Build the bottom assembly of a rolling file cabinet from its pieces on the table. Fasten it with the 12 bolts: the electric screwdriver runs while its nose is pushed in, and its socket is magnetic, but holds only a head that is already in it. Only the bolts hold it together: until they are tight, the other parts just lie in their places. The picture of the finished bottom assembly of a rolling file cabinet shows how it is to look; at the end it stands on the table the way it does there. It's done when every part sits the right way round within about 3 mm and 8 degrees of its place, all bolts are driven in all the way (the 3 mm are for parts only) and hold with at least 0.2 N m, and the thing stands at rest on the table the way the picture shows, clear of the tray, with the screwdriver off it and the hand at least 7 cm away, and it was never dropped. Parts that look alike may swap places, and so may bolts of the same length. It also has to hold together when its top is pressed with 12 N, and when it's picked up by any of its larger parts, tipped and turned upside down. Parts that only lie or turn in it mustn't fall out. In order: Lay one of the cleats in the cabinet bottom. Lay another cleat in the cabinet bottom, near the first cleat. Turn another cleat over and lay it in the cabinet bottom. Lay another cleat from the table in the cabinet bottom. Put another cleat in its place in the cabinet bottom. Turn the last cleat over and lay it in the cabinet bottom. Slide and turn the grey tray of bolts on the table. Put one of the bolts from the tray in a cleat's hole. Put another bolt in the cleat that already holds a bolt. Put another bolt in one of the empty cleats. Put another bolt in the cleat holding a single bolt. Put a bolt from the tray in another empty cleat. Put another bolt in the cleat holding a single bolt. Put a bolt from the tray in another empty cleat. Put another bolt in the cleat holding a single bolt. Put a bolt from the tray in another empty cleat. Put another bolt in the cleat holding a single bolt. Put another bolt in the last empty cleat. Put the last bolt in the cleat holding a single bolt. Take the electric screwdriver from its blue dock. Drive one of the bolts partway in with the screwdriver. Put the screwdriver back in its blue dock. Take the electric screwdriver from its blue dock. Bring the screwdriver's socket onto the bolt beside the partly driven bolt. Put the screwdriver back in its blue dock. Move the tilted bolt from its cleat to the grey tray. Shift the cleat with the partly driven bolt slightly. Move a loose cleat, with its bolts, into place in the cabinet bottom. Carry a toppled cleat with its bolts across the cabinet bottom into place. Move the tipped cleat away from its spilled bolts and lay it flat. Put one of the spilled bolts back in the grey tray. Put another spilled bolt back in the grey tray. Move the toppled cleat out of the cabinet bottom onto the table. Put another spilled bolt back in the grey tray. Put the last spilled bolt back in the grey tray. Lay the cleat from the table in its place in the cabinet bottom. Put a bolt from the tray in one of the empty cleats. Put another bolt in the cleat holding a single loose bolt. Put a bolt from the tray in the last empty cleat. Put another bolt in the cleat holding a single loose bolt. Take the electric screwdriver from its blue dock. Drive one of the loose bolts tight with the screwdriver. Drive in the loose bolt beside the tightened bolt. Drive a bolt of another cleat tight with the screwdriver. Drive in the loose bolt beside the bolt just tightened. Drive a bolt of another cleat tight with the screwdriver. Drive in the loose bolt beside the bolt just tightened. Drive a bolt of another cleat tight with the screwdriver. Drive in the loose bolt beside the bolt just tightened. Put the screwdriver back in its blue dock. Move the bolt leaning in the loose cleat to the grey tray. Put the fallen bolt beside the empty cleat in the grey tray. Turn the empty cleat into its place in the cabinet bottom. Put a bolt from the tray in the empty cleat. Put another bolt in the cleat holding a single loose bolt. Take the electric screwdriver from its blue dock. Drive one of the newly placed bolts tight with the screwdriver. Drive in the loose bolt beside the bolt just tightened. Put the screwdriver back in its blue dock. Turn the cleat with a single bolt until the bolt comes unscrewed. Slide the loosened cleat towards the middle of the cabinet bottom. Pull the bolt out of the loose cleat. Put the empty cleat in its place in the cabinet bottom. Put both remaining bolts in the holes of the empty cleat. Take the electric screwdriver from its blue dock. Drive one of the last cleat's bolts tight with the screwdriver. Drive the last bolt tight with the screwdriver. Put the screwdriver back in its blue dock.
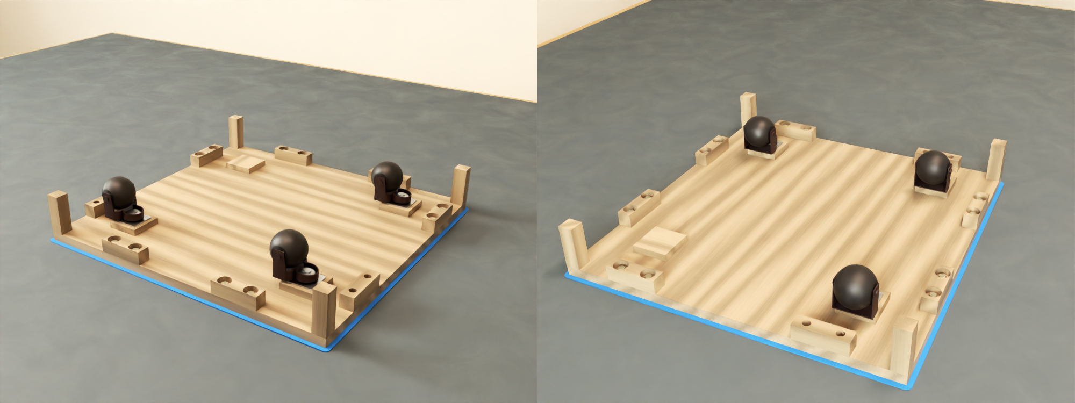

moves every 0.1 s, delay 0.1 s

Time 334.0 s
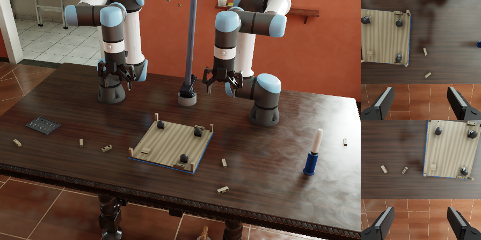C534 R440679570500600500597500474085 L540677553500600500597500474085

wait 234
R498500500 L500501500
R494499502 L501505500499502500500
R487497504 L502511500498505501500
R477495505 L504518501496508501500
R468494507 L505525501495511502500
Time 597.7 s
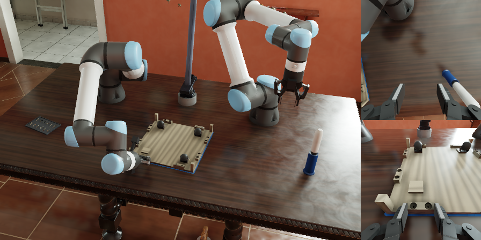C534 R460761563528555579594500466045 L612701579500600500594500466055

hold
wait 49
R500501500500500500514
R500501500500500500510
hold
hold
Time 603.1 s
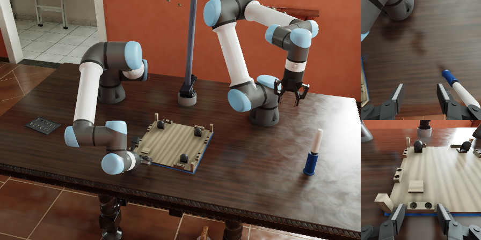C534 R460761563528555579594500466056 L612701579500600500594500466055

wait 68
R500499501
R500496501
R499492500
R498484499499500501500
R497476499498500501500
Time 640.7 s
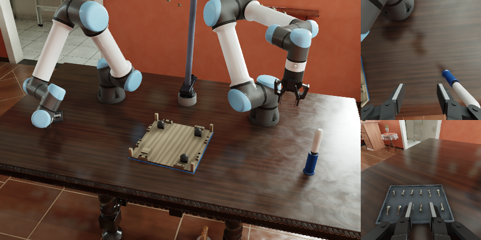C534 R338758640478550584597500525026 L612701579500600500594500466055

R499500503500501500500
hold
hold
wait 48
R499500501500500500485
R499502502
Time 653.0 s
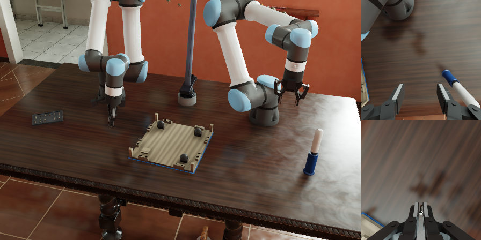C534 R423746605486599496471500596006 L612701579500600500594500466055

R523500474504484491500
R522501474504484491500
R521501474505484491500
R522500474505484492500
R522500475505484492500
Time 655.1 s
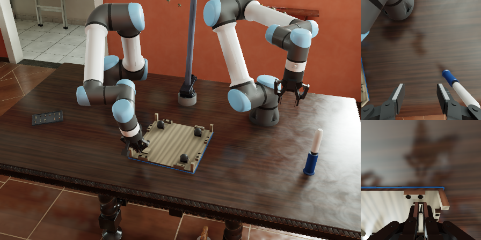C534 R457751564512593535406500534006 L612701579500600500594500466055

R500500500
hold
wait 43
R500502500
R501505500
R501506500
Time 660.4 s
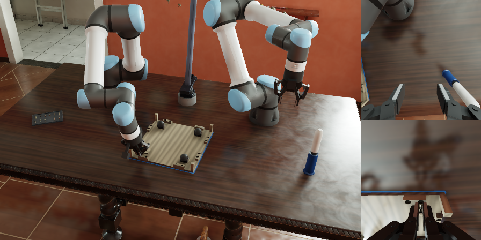C534 R457756564512593535406500534006 L612701579500600500594500466055

R500505500
R500506500
R500506500
R500505500
R500503500
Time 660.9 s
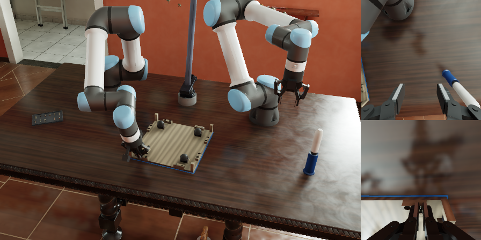C534 R457758564512593535406500534006 L612701579500600500594500466055

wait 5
R500500500500500500515
R500500500500500500505
hold
hold
hold
hold
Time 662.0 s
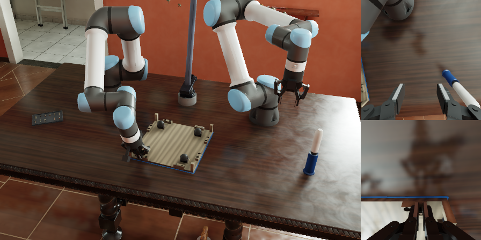C534 R457759564512593535406500534011 L612701579500600500594500466055

hold
hold
hold
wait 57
R500498500
R500495500
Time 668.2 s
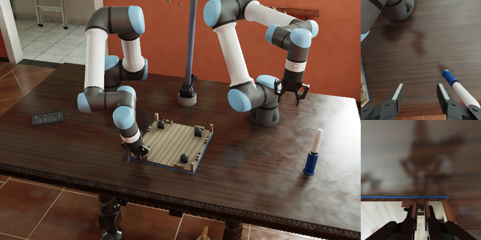C534 R457758564512593535406500534011 L612701579500600500594500466055

R499489501499501500500
R497483502498504500515
R494479504496508501500
R490480506494511503500
R484484508493514504500
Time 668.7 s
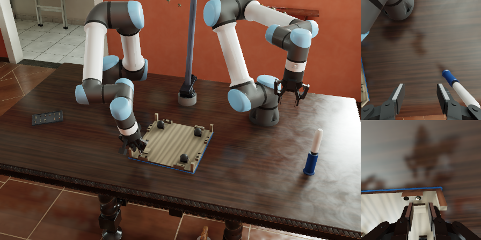C534 R454750566514595528410500544026 L612701579500600501594500466055

R478490512493516504500
R474495515493516505500
R472498517492516506500
R470500518492517507500
R470500518493517507500
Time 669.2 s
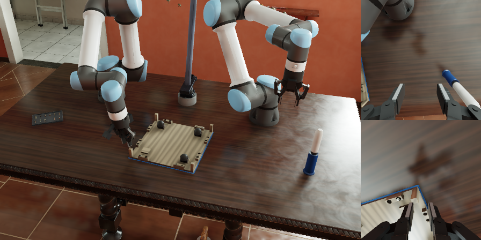C534 R440747574511599510428500569026 L612701579500600501594501466055

R470500517494516507500
R471501517494516507500
R470501518495517508500
R470500519496517509500
R470500519496516509500
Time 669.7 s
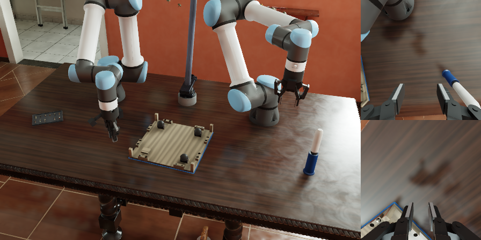C534 R424747584499600499453501588026 L612701579500600500594501466055

R471500519496516510500
R471500518497517510500
R471499518498517510500
R470500517498516510500
R470502518499516510500
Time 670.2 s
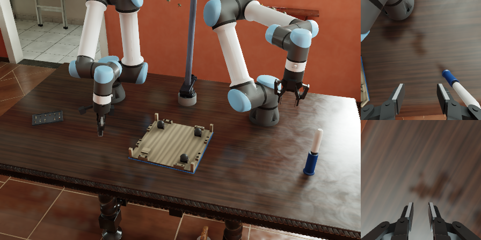C534 R408747594481598496482501598026 L612701579500600500594500466055

R470502518500517510500
R471500518500517510500
R471500519501516510500
R471500520502516510500
R471502520502517510500
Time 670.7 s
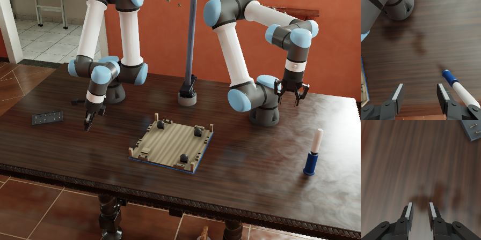C534 R392748604464593504514501599026 L612701579500600500594500466055

R471503520502517510500
R471503520504516510500
R470502519504516510500
R470501518504517509500
R469502519505517509500
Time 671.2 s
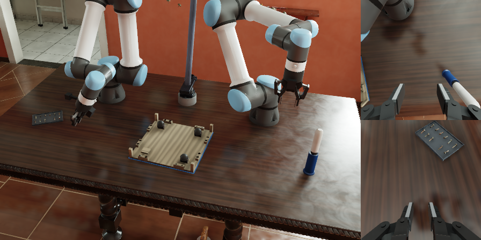C534 R376749615453586522544501590026 L612701579500600500594500466055

R470502518506517509500
R470501519507517508500
R471500519507517508500
R472500519507516508500
R472501519508516507500
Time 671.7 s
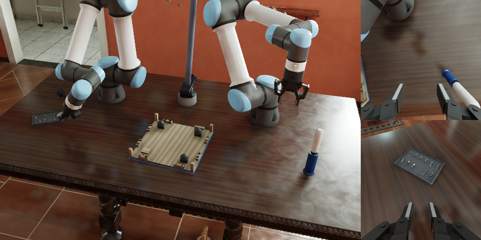C534 R360749626452575546570501572026 L612701579500600500594500466055

R471501519508517506500
R471501519508517506500
R471501520509517506500
R473503519509516505500
R475507518509516504500
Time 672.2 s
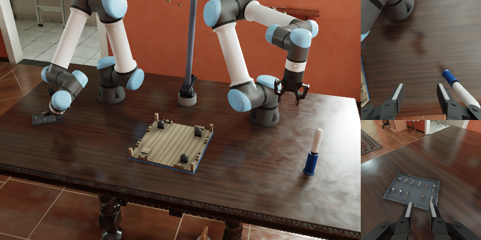C534 R345750637463562569588501547026 L612701579500600500594500466055

R479511515509516504500
R484515511509514503500
R491514506507511502500
R495511504504507501500
R497506502502504500500
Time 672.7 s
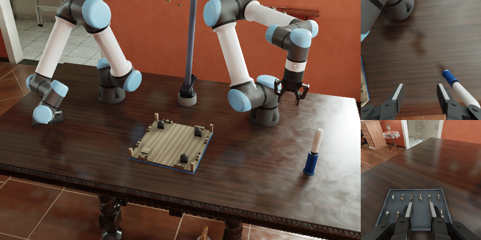C534 R338757643478551583597501525026 L612701579500600500594500466055

hold
hold
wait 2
R500501500
hold
R500500500
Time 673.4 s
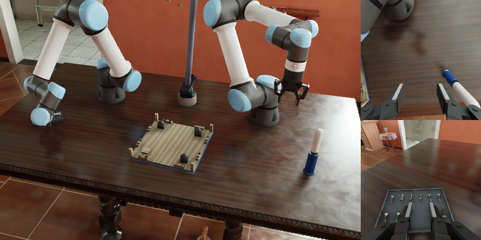C534 R337758643479550584597500524026 L612701579500600500594500466055

hold
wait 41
R500500500500500500484
R500501502
R499502506
R497503511
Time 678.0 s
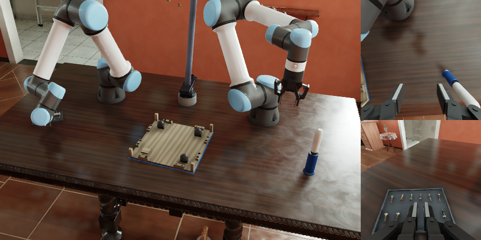C534 R337758643479550584597500524010 L612701579500600500594500466055

R496504515
R496504517
R495504517
R496506512
R498508506
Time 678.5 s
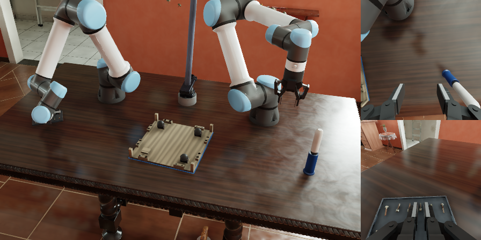C534 R335760651479550584597500524010 L612701579500600500594500466055

R500507503
R500504501
R500502499
hold
R500500500
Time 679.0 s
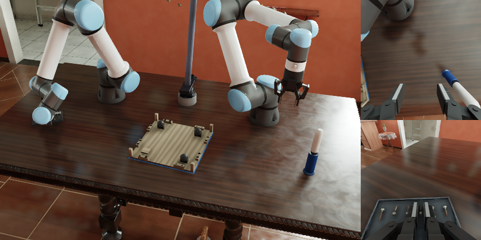C534 R335763652479550584597500524010 L612701579500600500594500466055

R500500500500500500490
hold
R500500500
hold
hold
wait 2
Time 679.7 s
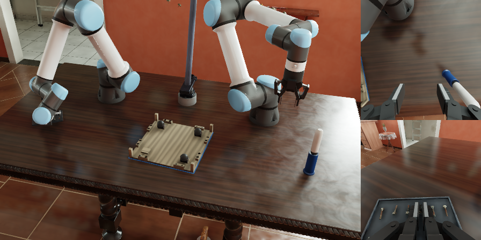C534 R335763652479550584597500524006 L612701579500600500594500466055

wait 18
R500499500
R500497500
R500494499500499500500
R503490497499498500500
R507485495498496500500
R511481492496492499500
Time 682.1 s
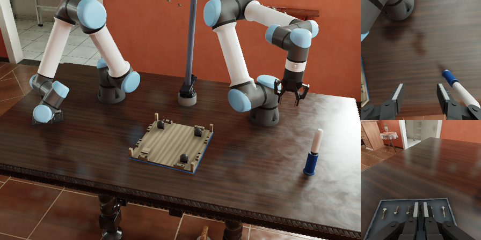C534 R336758651476552582596501527006 L612701579500600501594500466055

R515479489494489498500
R519478485493487497500
R522479483492485496500
R523481483492484495500
R524482483492484495500
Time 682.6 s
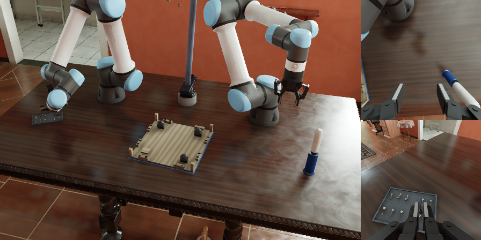C534 R346747643460563567586500551006 L612701579500600501594500466055

R525486483492484495500
R526489482493484494500
R526494480493484493500
R527498479493484493500
R528500478494484493500
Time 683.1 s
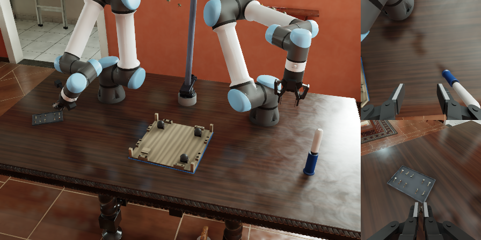C534 R361742633451576544567500574006 L612701579500600501594500466055

R529500478494484493500
R529501478494484492500
R529501478495484491500
R529502478496484491500
R530502478496484491500
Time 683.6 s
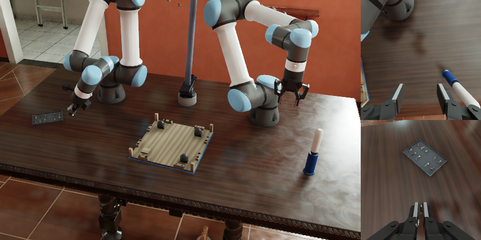C534 R377742621452585522541500591006 L612701579500600501594500466055

R531501478496484491500
R531501478497484490500
R530501478498484490500
R529502479498484490500
R530502479498484490500
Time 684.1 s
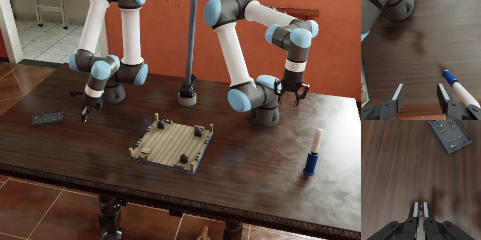C534 R393742609463593505512500599006 L612701579500600501594500466055

R530501479499484490500
R531500478500484490500
R531501479501484489500
R531501479501484490500
R530501480501484490500
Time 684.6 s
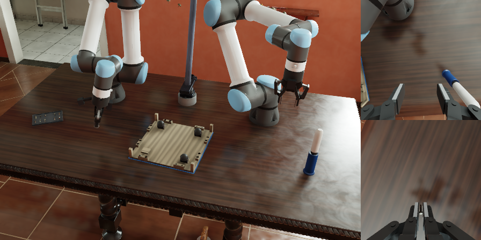C534 R410742598479598496482500598006 L612701579500600500594500466055

R530501480502484490500
R530501480503484490500
R531501480504484490500
R530500479504484491500
R528500480504484491500
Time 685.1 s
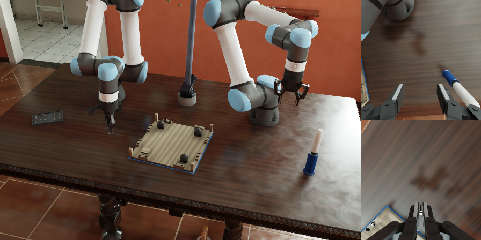C534 R426742587497600498453500588006 L612701579500600500594500466055

R528500481505484491500
R529501481506484492500
R529502480506484492500
R528504480506484492500
R528506480507484493500
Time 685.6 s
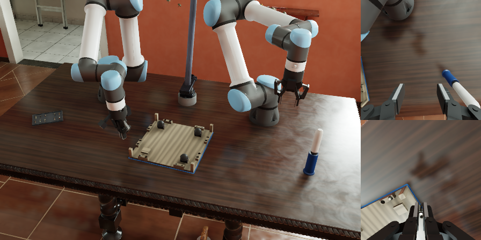C534 R442743576510599510428500569006 L612701579500600500594500466055

R528509480507484494500
R528511481508484494500
R527512481508485495500
R525511483507485495500
R522510485507487496500
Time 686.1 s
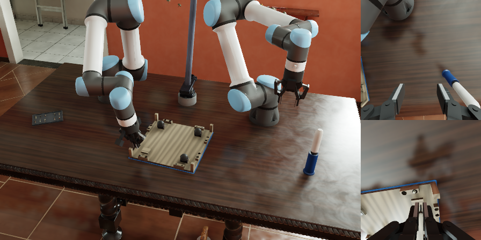C534 R456748567513596526412500548006 L612701579500600500594500466055

R518509488506490497500
R512506492504493498500
R508503496502496499500
R503501498
hold
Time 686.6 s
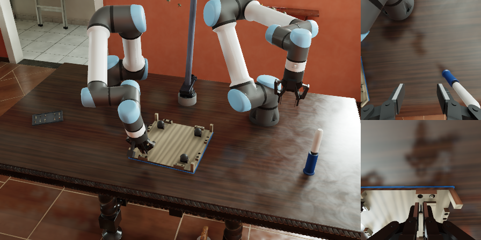C534 R463751562513593535406500534006 L612701579500600500594500466055

hold
R500500500
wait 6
R500500500500499500500
hold
hold
hold
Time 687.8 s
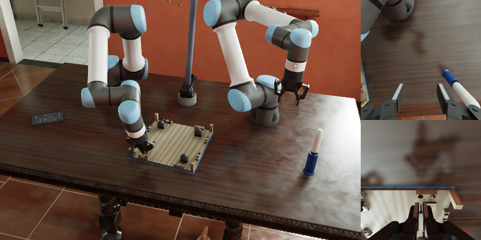C534 R463751562512593535406500534006 L612701579500600500594500466055

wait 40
R500502500
R500504500
R500506500
R500506500
R500506500
R500506500
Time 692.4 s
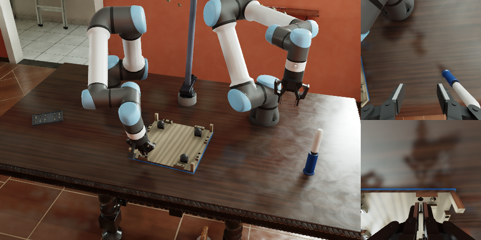C534 R463754562512593535406500534006 L612701579500600500594500466055

R500506500
R500505500
R501505500
R501505501
R500506501
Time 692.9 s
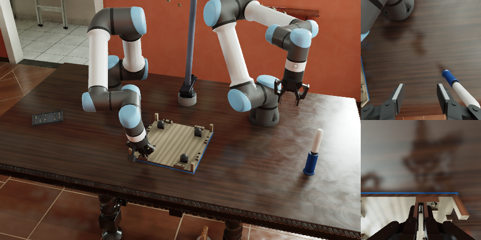C534 R463757562512593535406500534006 L612701579500600500594500466055

R500505500
R500504500
hold
R500500500
hold
hold
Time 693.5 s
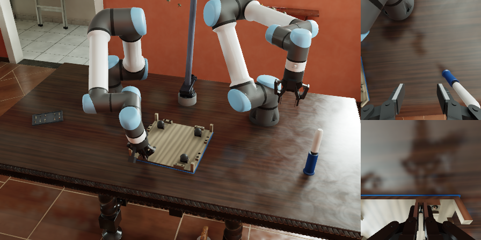C534 R463758562513593535406500534006 L612701579500600500594500466055

hold
hold
hold
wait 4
R499501499
R499501498
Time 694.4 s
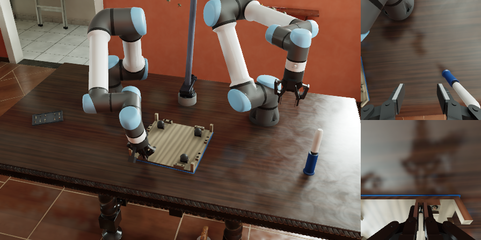C534 R463758562512593535406500534006 L612701579500600500594500466055

R499501500
hold
R500500502
R501499501
R502500500
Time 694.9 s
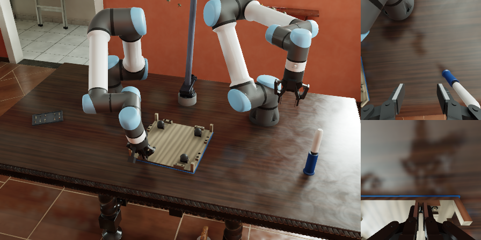C534 R463758562513593535406500534006 L612701579500600500594500466055

R502500499
R501500499
R500500499
R499501499
hold
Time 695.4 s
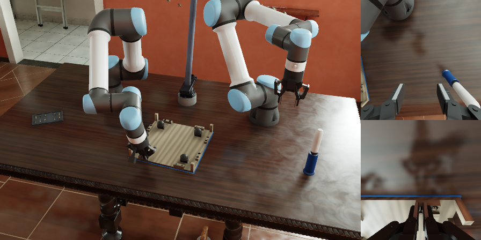C534 R463758562512593535406500534006 L612701579500600500594500466055

hold
R500500501
hold
R500501500
hold
